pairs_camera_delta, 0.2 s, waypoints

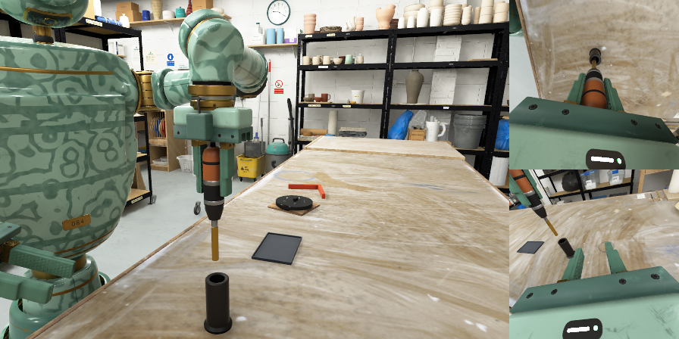R -235 127 385, 95 28 10, 3 23 -97, 40. L -63 26 514, -1 97 23, 91 10 -41, 32. Base. Camera 385, 0 -97 -23

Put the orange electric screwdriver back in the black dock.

R: position x=+0 y=+0 z=+0 | L: position x=+1 y=+4 z=+2 rotation rx=+0.1 ry=+0.7 rz=+0.3 grip=-10
